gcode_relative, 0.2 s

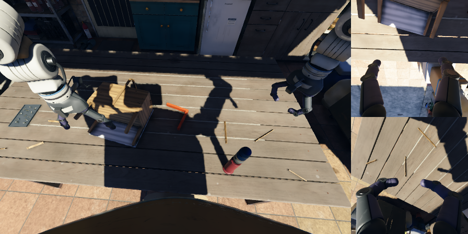R 431 -393 241, 0 0 -100, 88 48 0, 44, tips 0 -31 130, 0 30 131. L 338 279 253, 1 1 -100, 0 -100 -1, 126, tips 0 75 146, 0 -74 147. Base. Head 0 55. Camera 90 -3 660, 57 0 -82, 0 -100 0

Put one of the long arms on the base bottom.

T1 G91 G1 X0.1 Y-0.9 Z-0.3 A0.0 B0.0 C0.0 S43.6
T2 G91 G1 X0.0 Y-1.0 Z0.2
M100 (base) -0.8 -26.0 0.7
